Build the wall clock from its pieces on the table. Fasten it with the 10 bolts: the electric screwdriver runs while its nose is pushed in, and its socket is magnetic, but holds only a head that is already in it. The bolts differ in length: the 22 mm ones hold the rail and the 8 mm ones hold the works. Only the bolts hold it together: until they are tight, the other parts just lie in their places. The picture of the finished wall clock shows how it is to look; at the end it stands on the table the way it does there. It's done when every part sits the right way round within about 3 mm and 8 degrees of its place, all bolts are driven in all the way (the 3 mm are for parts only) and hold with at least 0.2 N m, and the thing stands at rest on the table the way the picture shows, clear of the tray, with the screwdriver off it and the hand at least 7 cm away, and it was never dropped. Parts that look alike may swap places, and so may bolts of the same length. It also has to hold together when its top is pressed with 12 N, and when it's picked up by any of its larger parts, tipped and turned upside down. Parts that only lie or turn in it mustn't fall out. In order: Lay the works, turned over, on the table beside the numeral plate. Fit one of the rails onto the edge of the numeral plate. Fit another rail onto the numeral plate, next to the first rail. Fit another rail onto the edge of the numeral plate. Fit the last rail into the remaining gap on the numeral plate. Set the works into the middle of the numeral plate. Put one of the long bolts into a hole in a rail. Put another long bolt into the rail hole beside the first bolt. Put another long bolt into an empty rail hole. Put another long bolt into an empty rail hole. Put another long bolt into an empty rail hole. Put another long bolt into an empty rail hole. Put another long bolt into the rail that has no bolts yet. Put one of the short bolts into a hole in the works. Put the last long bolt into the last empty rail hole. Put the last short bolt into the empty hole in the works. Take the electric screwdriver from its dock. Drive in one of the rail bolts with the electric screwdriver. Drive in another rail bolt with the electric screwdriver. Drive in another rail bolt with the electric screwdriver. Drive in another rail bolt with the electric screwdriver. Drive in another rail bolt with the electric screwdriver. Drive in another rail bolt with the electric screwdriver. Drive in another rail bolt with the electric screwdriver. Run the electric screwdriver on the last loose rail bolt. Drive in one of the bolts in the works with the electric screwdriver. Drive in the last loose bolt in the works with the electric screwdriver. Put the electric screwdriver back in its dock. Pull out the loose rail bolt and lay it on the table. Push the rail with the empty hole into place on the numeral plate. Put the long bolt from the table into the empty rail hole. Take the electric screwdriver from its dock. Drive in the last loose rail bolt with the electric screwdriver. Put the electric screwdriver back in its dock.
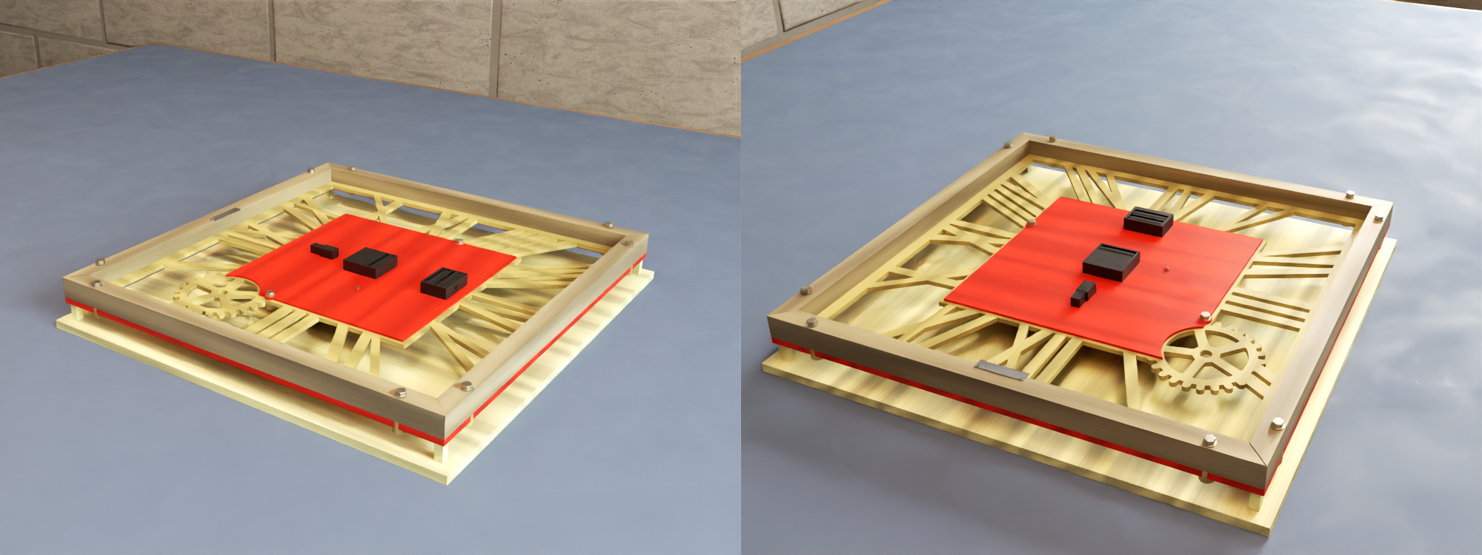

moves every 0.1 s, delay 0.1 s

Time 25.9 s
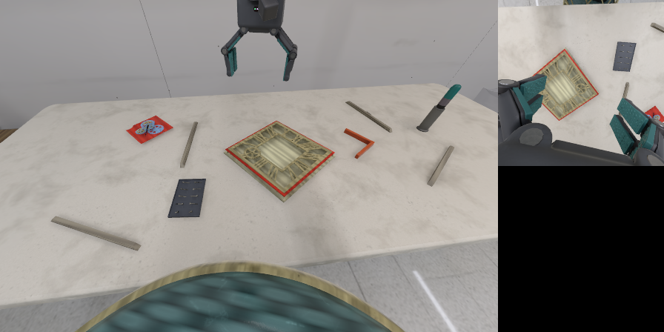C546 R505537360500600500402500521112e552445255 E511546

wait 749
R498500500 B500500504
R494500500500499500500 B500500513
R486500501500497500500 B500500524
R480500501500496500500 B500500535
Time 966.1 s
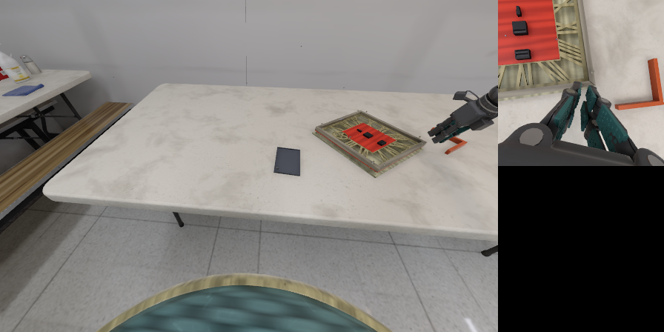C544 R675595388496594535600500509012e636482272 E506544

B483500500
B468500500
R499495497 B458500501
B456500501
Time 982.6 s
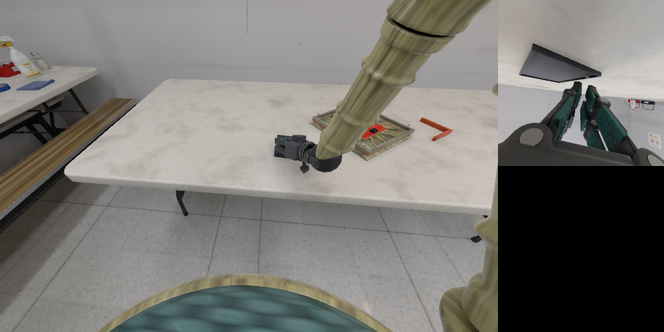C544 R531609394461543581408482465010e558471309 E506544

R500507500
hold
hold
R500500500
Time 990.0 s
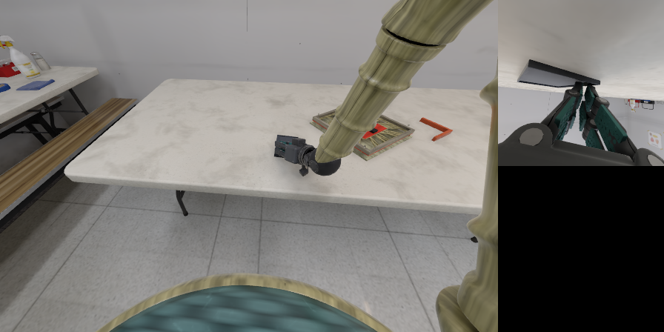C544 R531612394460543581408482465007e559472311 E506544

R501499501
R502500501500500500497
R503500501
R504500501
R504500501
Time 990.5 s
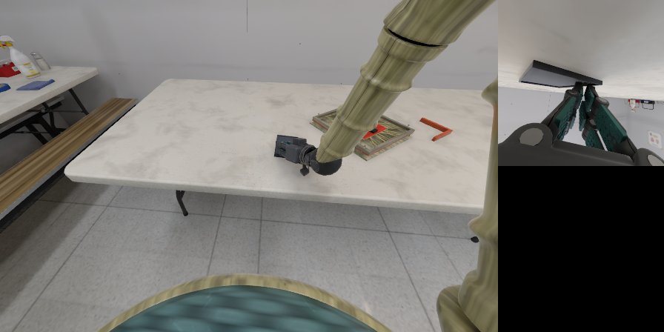C544 R532612394460543581408482465006e560472311 E506544

R503500501
R502500501
hold
hold
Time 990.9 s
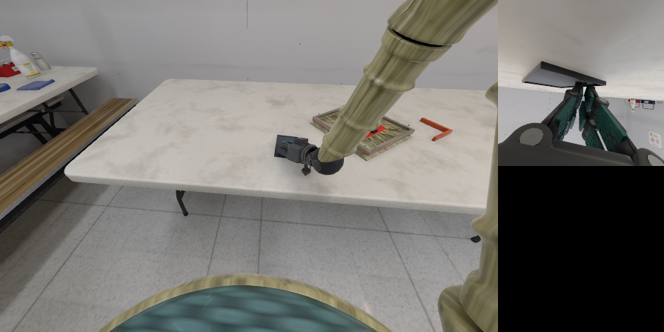C544 R533612394460543581408482465006e561473311 E506544

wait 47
R500500500500500500504
hold
hold
hold
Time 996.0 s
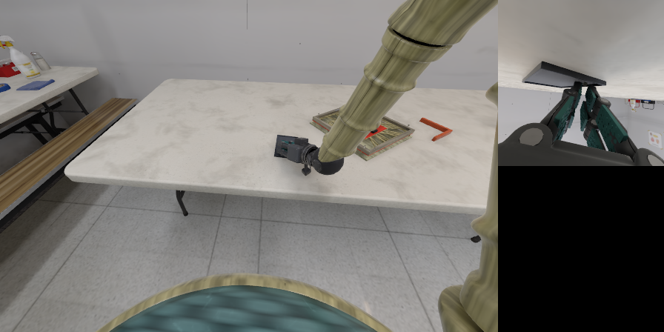C544 R533612394460543581408482465011e561473311 E506544

R500500500500500500503
R500496500
R501491501500500499500
R504486502502500494500
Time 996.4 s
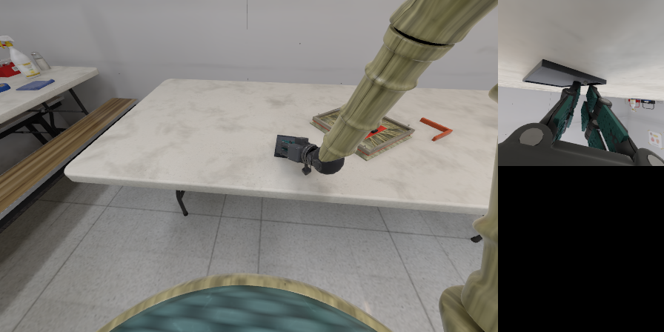C544 R534610394460543581408482465014e561471309 E506544

R508484503504500490500e471488486
R509486504505500489500
R509490503504500491500
R506494502502500494500
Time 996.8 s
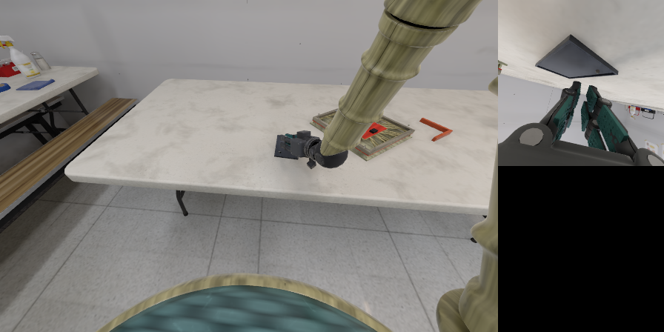C544 R537604396466544583407497464014e551467304 E506544

hold
hold
hold
hold
hold
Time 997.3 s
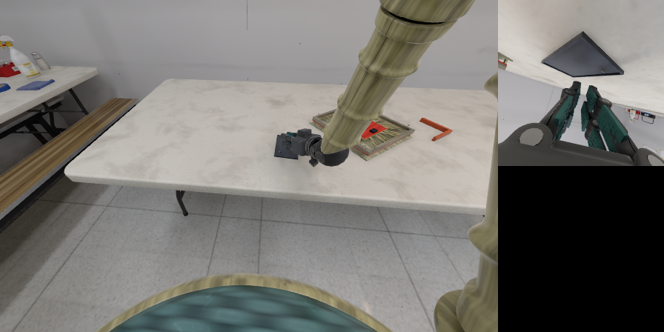C544 R538604396467544584407500464014e549467304 E506544

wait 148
R499500500
R495505498
R489510495
R487512495
R488512495
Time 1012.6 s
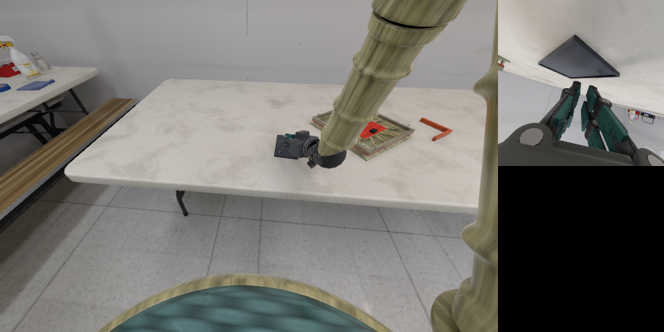C544 R535607395467544584407500464014e545469306 E506544

R493511497
R497508499
R500506500
R500506500
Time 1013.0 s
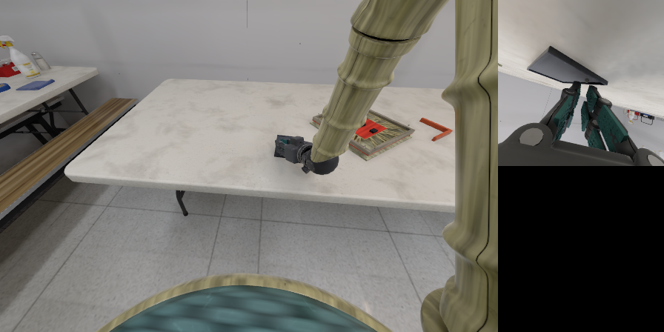C544 R532611394467544584407500464014e543471309 E506544

R500504500
hold
hold
hold
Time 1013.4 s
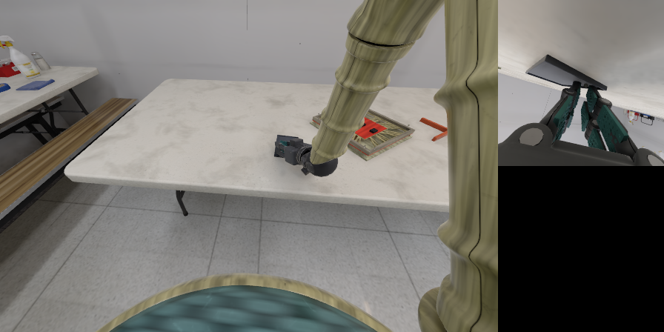C544 R533612394467544584407500464014e543472310 E506544

hold
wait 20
R499500500500500500487
hold
hold
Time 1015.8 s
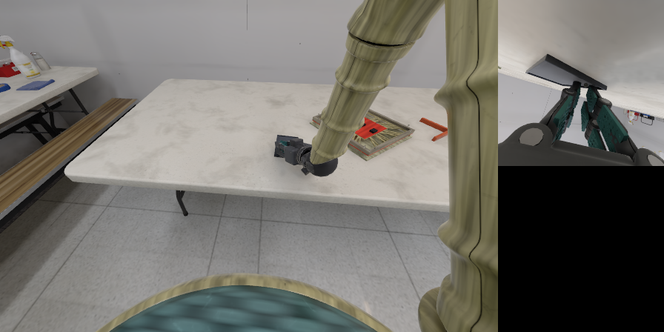C544 R532612394467544584407500464006e543472310 E506544

hold
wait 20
R500495499
R500486499
R501477500498501500500
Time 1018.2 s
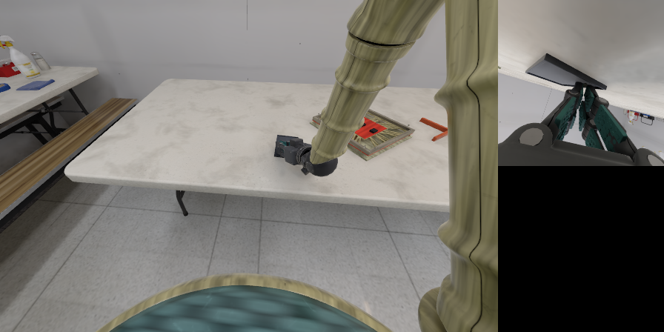C544 R532611394467544584407500464006e543470308 E506544

R503474501494502500500
R506479503489504500500
R509489503485505499500
R510495503483506498500
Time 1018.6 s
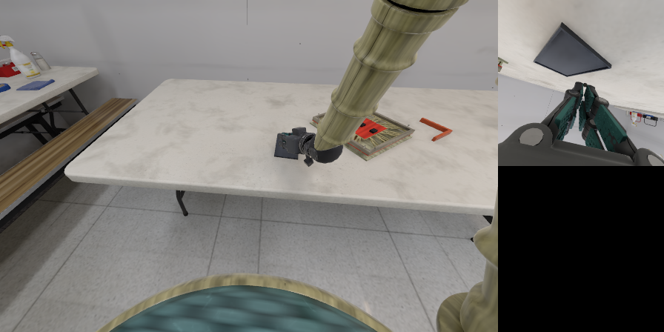C544 R534601395471553580405496468006e549462296 E506544

R511497503482507498500
R511497503482508498500
R511497503482508498500
R510497502482509497500
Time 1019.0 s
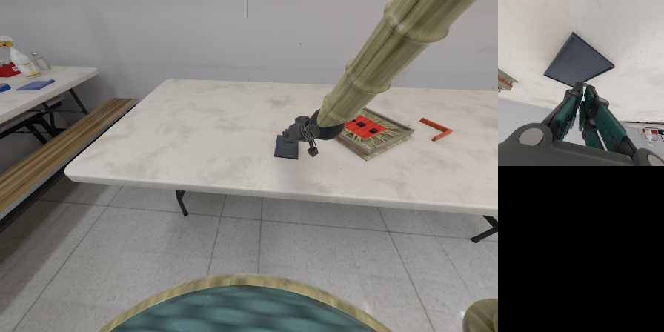C544 R539600396480573566402491480006e561459291 E506544

R510497502483509496500
R509498502483509496500
R510498503483510496500
R513497505484510496500
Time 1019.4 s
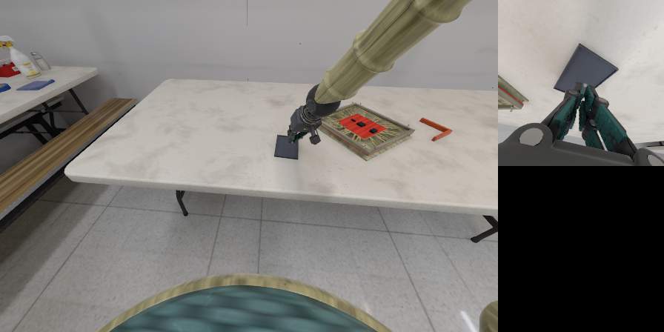C544 R544599397492588547400492496006e568460292 E506544

R515497506485511496500
R521499508487513497500
R529500510489514498500
R538500513491516501500e514511514
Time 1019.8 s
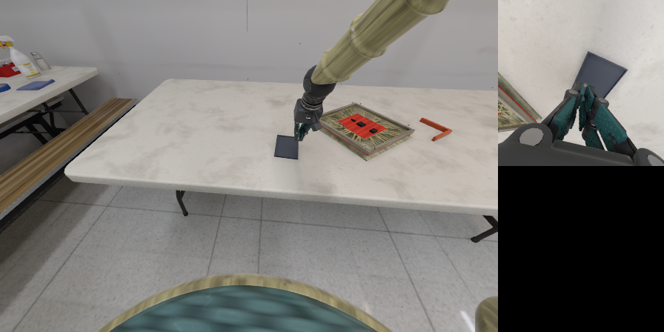C544 R552598400502596528401498515006e569463297 E506544

R545501516495518503500
R549500518497518504500e525512510
R549499517498518504500
R550498518498519504500
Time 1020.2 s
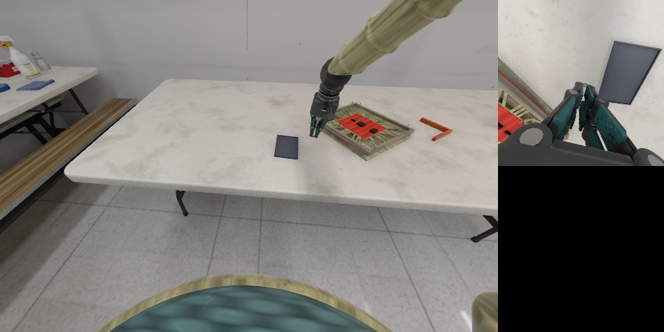C544 R571598406503598519409495540006e580468301 E506544

R550499519498519504500
R549500520498518504500
R549500519498518504500e521517513
R549498520497519503500
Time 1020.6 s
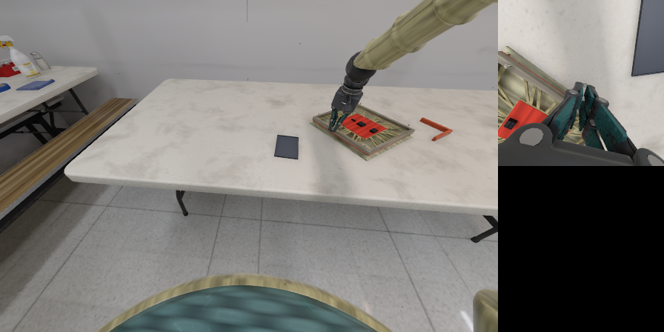C544 R593598414501599514424491564006e589475306 E506544

R549497520497519503500
R549498520497519503500
R551498519498519502500e518523516
R551499518497518502500
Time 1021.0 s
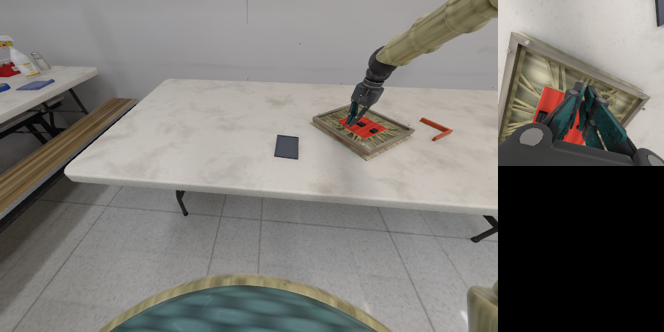C544 R615597422499600509446491584006e596484313 E506544

R550499517497518502500
R548500517497519502500
R547502517497519501500
R546502518497519501500
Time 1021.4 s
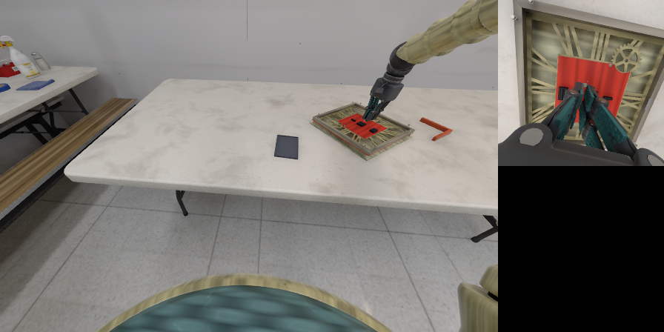C544 R637597429497600505471494596006e603497322 E506544

R546500519497519501500
R542502517497516501500
R535510514498513501500
R523518510499508500500
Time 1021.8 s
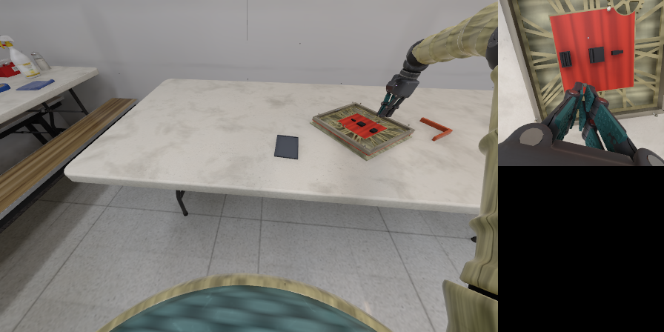C544 R656598436495600501497499600006e609516331 E506544

R510522504
R501517501500501499500
hold
hold
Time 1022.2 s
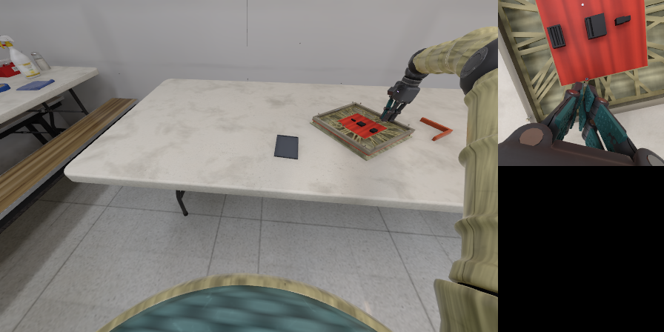C544 R660606438495600500503500600006e610522333 E506544

R500499499
hold
hold
hold
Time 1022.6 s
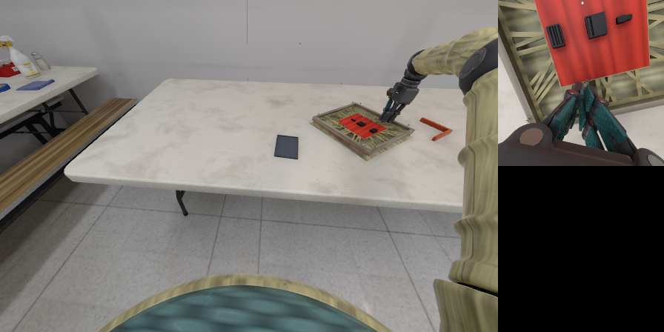C544 R660606438496600500502500600006e610522333 E506544

R499499500
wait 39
R497500500
R494501501
R494502501
R496503500
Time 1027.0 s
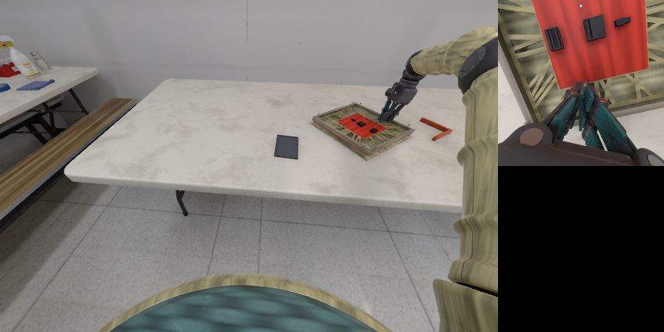C544 R659606438496600500502500600006e609522333 E506544

R498503500
hold
hold
hold
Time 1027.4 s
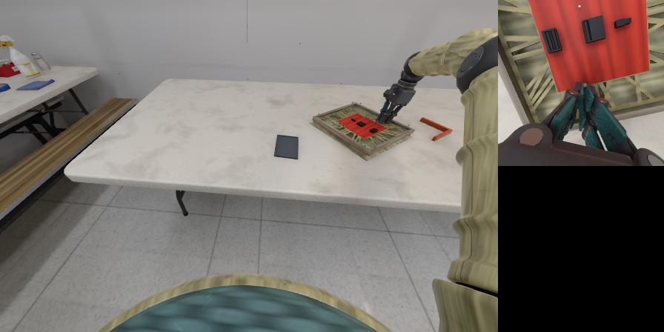C544 R658607438496600500502500600006e609522333 E506544

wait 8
R500500500
R501501500
R501502501
R501501500
hold
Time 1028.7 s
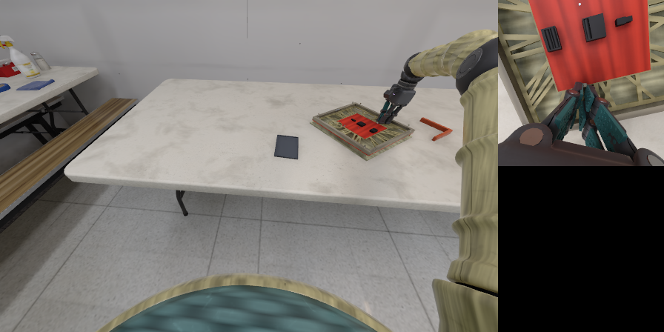C544 R659608439495600500502500600006e610523334 E506544

R500500500501500500500
hold
hold
R499501500
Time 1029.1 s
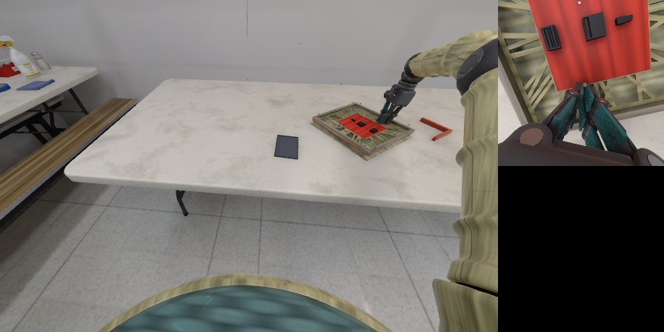C544 R659608439495600501502499600006e610522333 E506544

hold
R500499500
hold
hold
hold
R499500500
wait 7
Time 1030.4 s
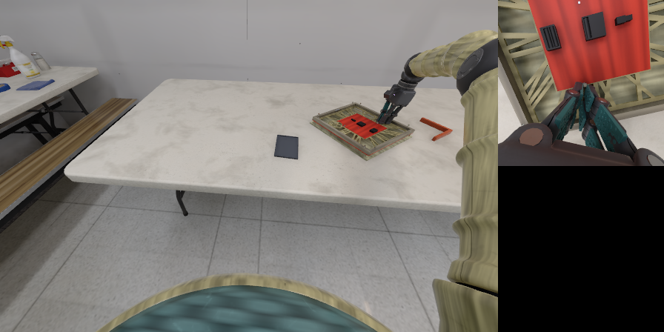C544 R659608439495600501502499600006e610522333 E506544

hold
hold
hold
hold
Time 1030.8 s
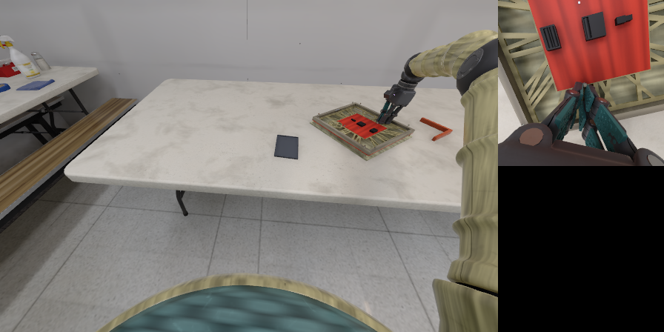C544 R659608439495600501502499600006e610522333 E506544

R499501499
hold
R500499500
hold
hold
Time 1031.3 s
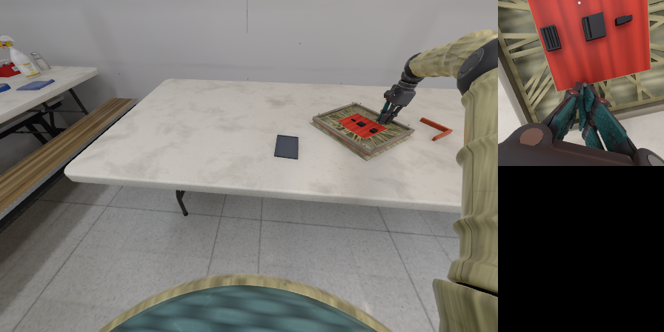C544 R659608439495600501502500600006e610522333 E506544

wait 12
R499500500
R499501500
R499499500
hold
hold
hold
hold
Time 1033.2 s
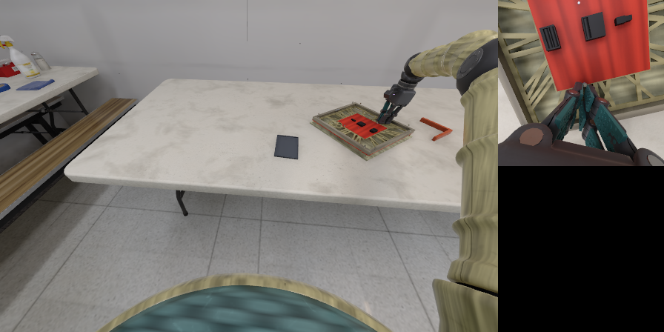C544 R659608439495600501502499600006e610522333 E506544

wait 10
R500498500
hold
R499498500
hold
hold
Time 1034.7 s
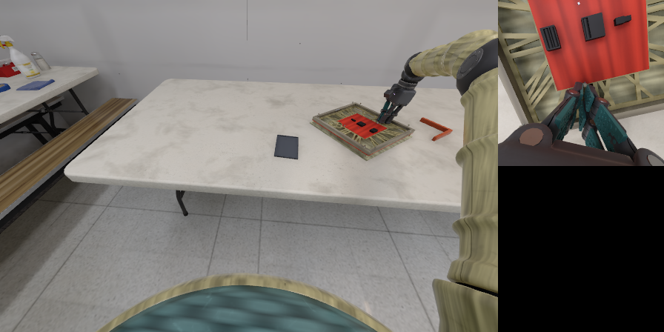C544 R659608439495600501502499600006e610522333 E506544

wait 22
R499500499
hold
R499500499
hold
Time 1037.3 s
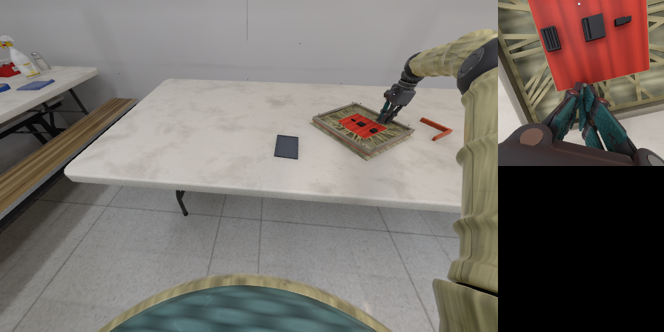C544 R659608439495600501502499600006e610522333 E506544

R499501500
hold
hold
R500500500
hold
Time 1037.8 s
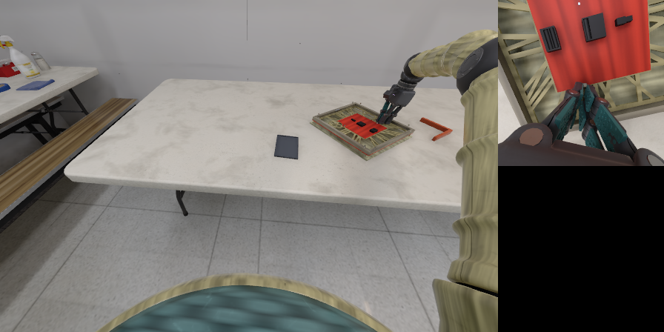C544 R659608439495600501502499600006e610522333 E506544

hold
R500500499
hold
R499500500
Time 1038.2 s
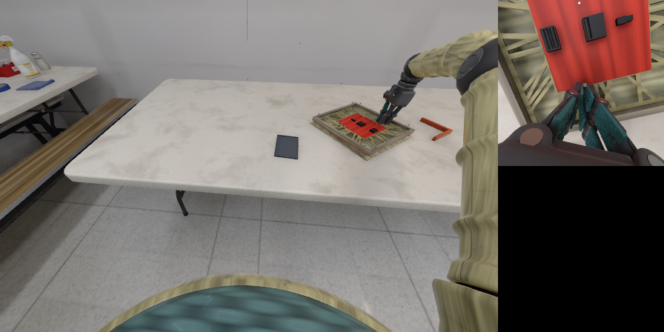C544 R659609439495600501502499600006e610522333 E506544

hold
hold
hold
hold
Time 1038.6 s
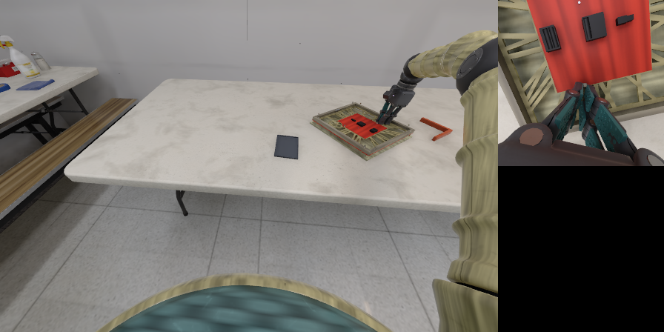C544 R659609439495600501502499600006e610522334 E506544

hold
hold
hold
hold
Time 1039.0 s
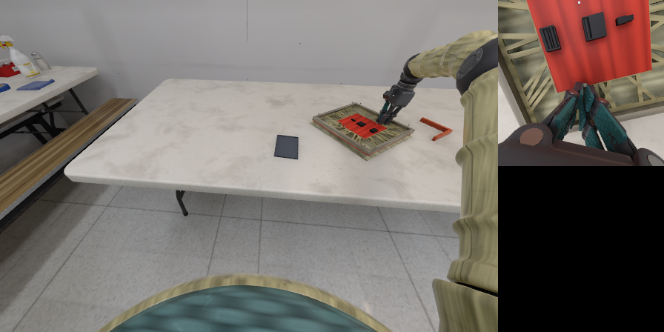C544 R659609439495600501502499600006e610522334 E506544

hold
hold
hold
hold
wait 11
